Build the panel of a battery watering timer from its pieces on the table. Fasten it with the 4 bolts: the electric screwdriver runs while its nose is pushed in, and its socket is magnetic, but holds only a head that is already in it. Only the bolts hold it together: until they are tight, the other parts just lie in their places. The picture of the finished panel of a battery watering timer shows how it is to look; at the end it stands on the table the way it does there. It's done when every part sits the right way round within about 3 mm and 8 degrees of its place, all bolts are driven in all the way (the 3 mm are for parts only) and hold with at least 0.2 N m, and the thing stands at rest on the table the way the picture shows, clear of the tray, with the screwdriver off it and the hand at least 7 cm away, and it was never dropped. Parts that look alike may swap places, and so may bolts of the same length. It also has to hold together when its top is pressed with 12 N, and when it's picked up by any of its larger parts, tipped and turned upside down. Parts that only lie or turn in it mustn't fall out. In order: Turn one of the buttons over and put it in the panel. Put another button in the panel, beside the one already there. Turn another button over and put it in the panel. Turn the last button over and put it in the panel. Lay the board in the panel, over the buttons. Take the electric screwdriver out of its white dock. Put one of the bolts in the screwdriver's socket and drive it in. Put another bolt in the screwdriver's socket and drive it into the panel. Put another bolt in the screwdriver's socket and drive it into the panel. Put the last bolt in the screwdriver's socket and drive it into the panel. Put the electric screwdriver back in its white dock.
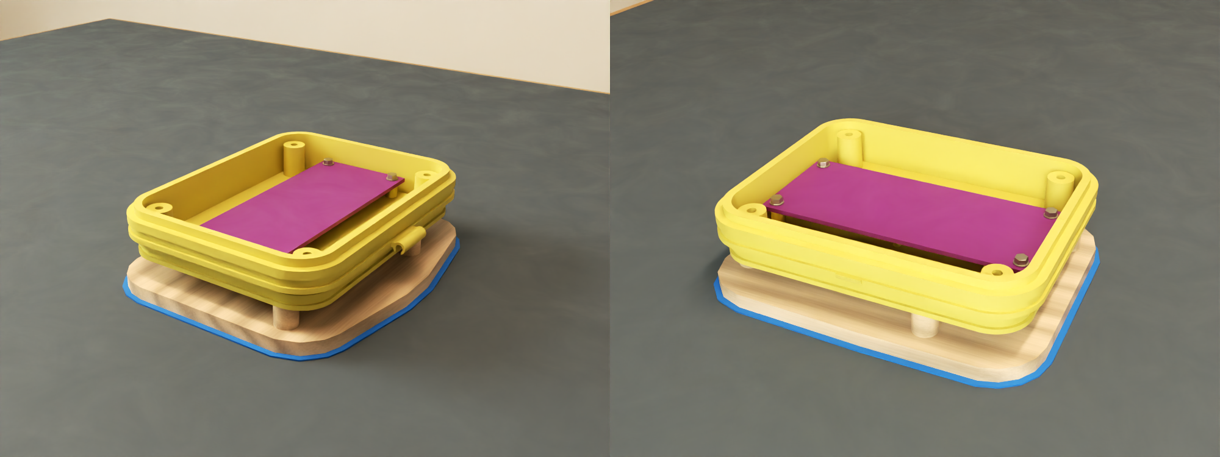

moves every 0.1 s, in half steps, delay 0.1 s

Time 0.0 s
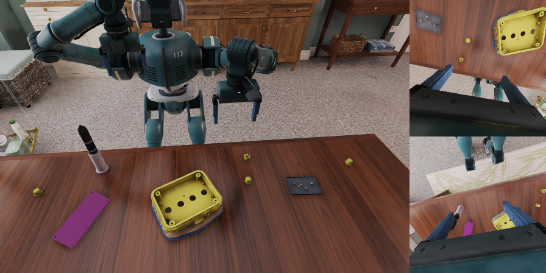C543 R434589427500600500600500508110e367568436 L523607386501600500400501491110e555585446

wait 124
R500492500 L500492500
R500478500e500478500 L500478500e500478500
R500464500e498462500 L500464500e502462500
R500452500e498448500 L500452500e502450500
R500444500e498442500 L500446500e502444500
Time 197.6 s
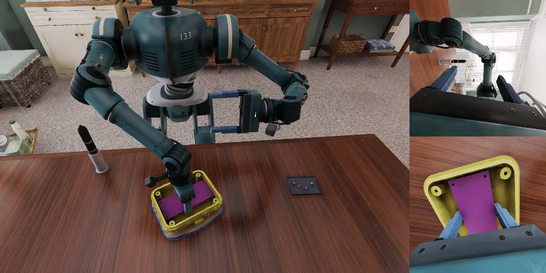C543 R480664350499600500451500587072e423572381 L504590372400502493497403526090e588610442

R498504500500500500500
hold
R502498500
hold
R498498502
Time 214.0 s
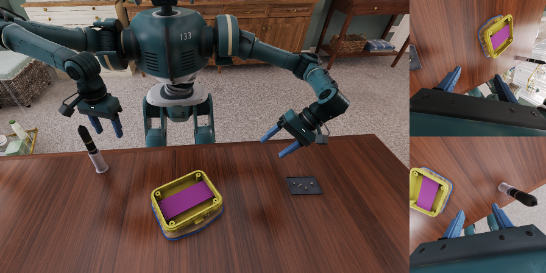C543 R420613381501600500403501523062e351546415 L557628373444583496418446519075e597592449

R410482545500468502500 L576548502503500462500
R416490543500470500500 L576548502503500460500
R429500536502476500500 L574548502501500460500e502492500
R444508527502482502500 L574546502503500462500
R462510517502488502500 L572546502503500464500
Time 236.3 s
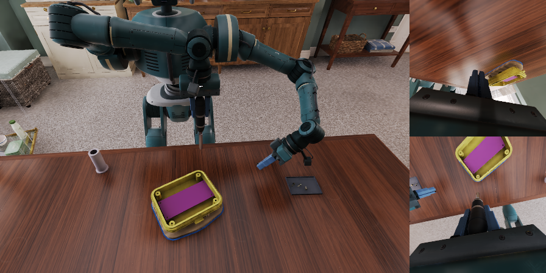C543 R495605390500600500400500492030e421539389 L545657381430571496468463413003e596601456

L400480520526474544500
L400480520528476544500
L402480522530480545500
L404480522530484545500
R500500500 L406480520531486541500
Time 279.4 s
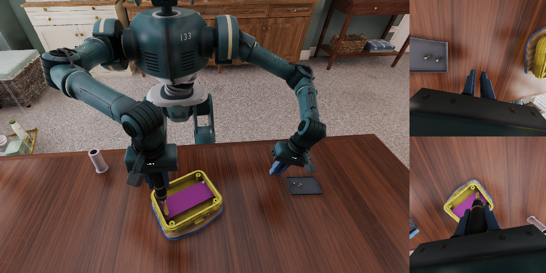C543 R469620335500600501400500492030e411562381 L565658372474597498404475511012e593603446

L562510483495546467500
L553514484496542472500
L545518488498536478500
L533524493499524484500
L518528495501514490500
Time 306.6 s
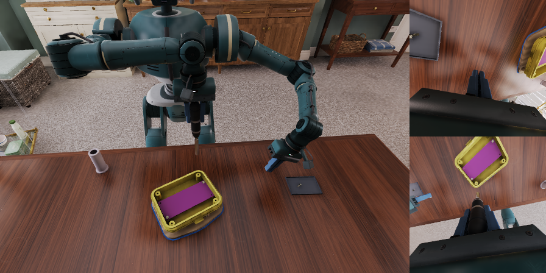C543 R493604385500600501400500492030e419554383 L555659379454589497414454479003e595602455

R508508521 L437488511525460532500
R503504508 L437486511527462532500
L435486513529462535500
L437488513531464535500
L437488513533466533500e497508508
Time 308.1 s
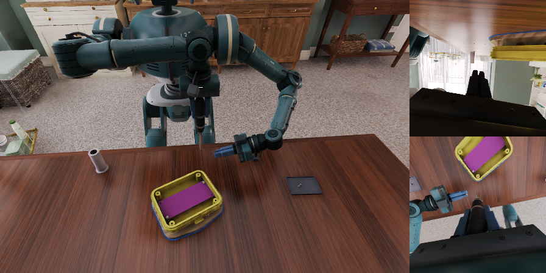C543 R495606390500600501400500492030e420554383 L506649390403524493504491400003e588617460

L462494503513496511500
L474498502505498506500
L486500501502500502500
L496500500
hold
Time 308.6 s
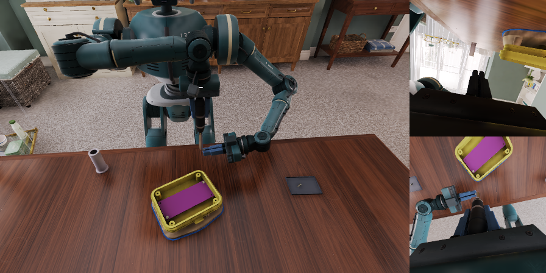C543 R495606390500600501400500492030e420554383 L498648390402518493507501400003e585620459

hold
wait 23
L498500500
L496498500
L494498498
L492498497
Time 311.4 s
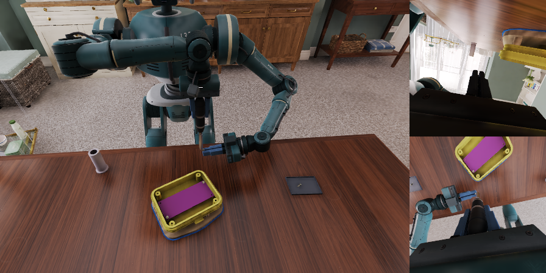C543 R495606390500600501400500492030e420554383 L498648390402518493507500400003e585621458

L492498497
L492498497
L494496500
L498494500
L500492500
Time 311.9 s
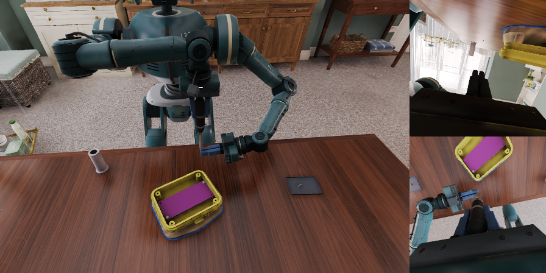C543 R495606390500600501400500492030e420554383 L496647390402518493507500400003e585621458

L500492500
L500492500
L500500500
hold
hold
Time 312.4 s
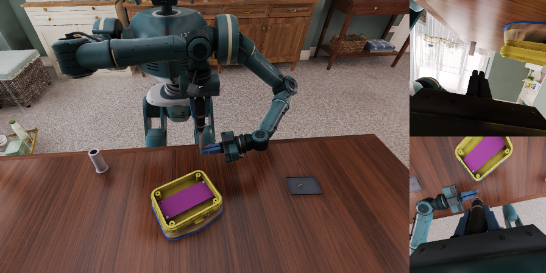C543 R495605390500600501400500492030e420554383 L496646389402518493507500400003e585621458

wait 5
L500498500
L500494500
L500488500
L498486500
L500488500
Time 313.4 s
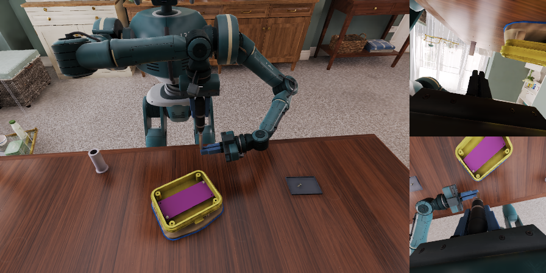C543 R495605390500600501400500492030e420554383 L496645390402519493507501400003e586620457

L502492500
hold
L496496502
L496496500
L500496498
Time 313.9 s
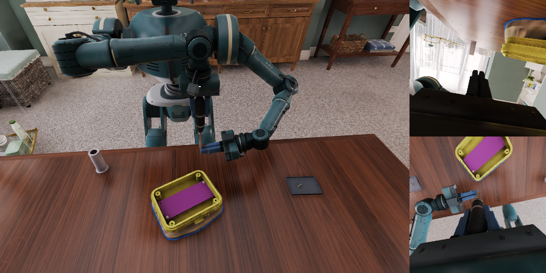C543 R495605390500600501400500492030e421554383 L496645390402519493507501400003e586620457

hold
L502496502
hold
hold
L500500498
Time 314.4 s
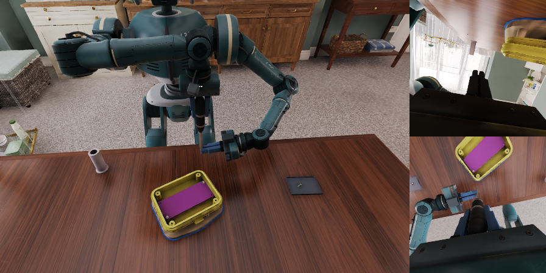C543 R495605390500600501400500492030e421554383 L496645390402519493507501400003e586620458

L500504498
L500504500
L500502500
hold
L500500500
hold
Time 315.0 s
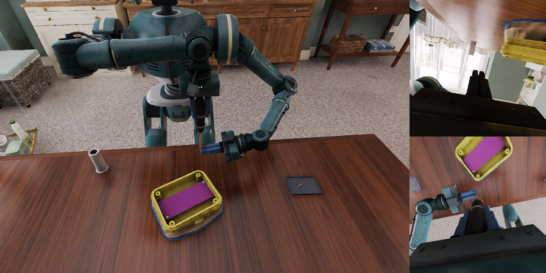C543 R495605390500600501400500492030e420554383 L496646390402518493507500400003e585620458

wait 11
L500500500500500500514
L500500500500500500509
hold
hold
hold
L506502500
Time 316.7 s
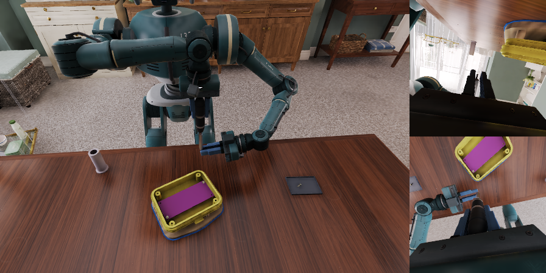C543 R495606390500600501400500492030e420554383 L496646389402518493507500400012e585620458

L514502501
R502496496 L530504500494502498500
R503494490 L542506499487502493500
R506494474 L552510496477504484500
R512496457 L555510492470508479500
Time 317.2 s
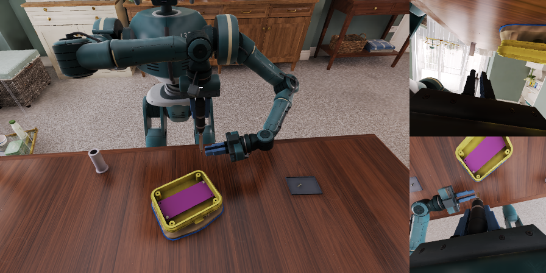C543 R495605388500600501400500492030e421554383 L503647389403521493506494400012e588617460

R517506435 L555512488462512475500
R521518419 L555512486456516470500
R523526412 L553512484454518468500
R526530408 L553512484454520468500
R525534418 L553512486456524470500
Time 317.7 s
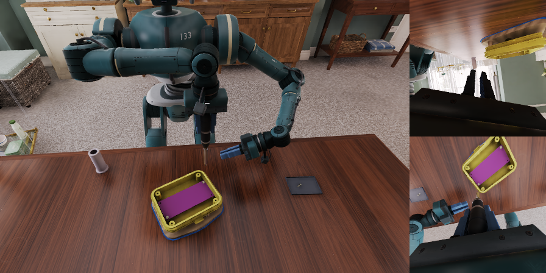C543 R500609369500600502400500492030e429559384 L518650386410543493487459410012e592611459

R520534431 L553512486458526470500
R514534453 L553512484458528468500
R510532471 L553512484460530469500
R505524486 L555512484462532469500
R500514496 L555512486464534471500
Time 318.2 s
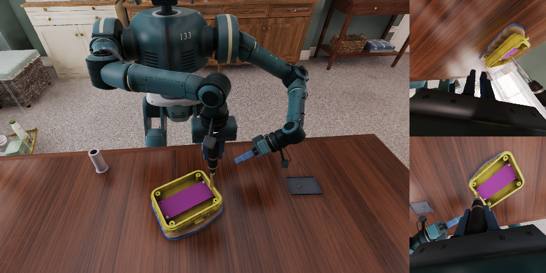C543 R504618355500600501400500492030e437565385 L532652382423564495452437438012e593607456

R500506500 L555510486464536471500
L555510486466536469500
L555510486468538469500
L555510486470540469500
L555512486472542470500
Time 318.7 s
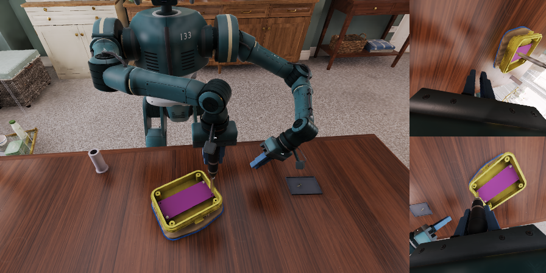C543 R504620355500600501400500492030e436565385 L547655378441581496421442480012e594605454

L555512486476544470500
L555510486478546472500
L557508485478546472500
L557508487480548470500
L557508487484548471500
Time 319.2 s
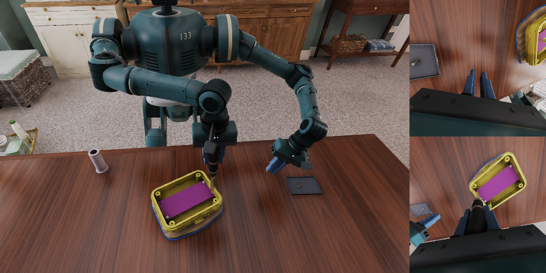C543 R504620355500600501400500492030e436565385 L562657374463593497410465526012e593604450

L557508487486548471500
L557508487488550471500
L557508487492550471500
L555508486494550473500
L549512486496544476500
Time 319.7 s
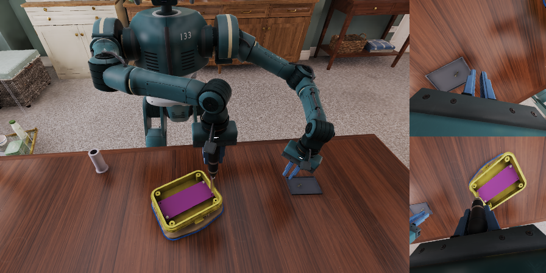C543 R504620355500600501400500492030e436565385 L576659370487599499426491567012e593603445

L543516489498538480500
L531522492499528484500
L518526495501518490500
L508524499
L504518500500502498500
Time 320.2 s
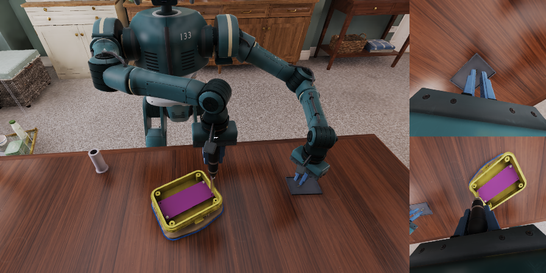C543 R504620355500600501400500492030e436565385 L585665368500600500446500584012e591604443

hold
L498502500
hold
hold
L500500500
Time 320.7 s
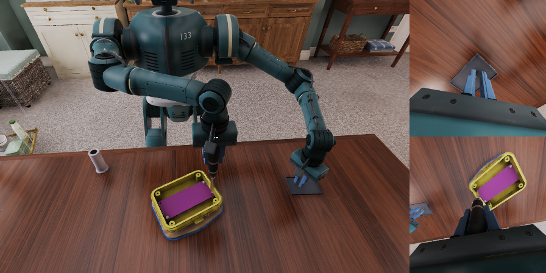C543 R504620355500600501400500492030e436565385 L585666368501600500446500584012e591604443

hold
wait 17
R500500500
R500502500
R498504500
R498506500
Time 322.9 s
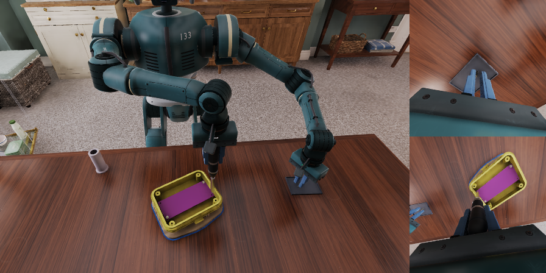C543 R504620355500600501400500492030e436566385 L585666368501600500446500584012e591604443

R498508500
R498508500
R498508500
R500508500
R500508500
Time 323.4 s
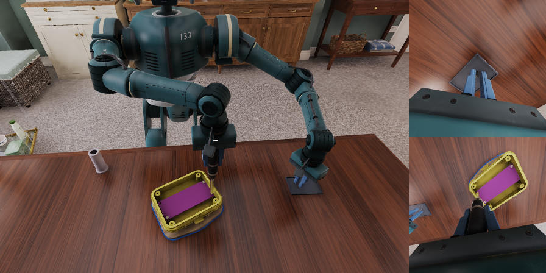C543 R504623355500600501400500492030e436567385 L585666368501600500446500584012e591604443

R500508500
R500508500
R500506500
R500506500
R500504502
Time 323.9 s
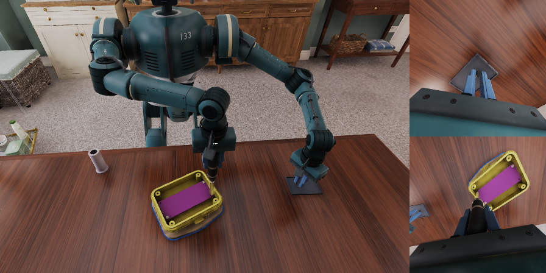C543 R504625355500600501400500492030e436568384 L585666368501600500446500584012e591604443

R500498500
R500498500
hold
hold
hold
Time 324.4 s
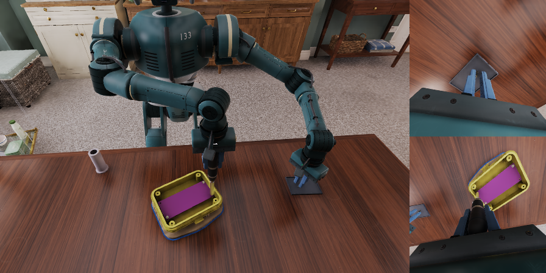C543 R504625355500600501400500492030e436568384 L585666368501600500446500584012e591604443

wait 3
R500500500
R500506500
R500512502
R500514502
R500512500
R500512500
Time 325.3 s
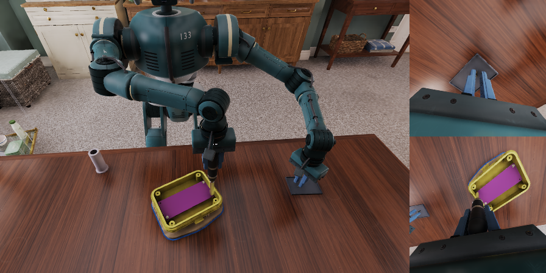C543 R504626355500600501400500492030e436568384 L585666368501600500446501584012e591604443

R500512500
R500514500
hold
R500514500
hold
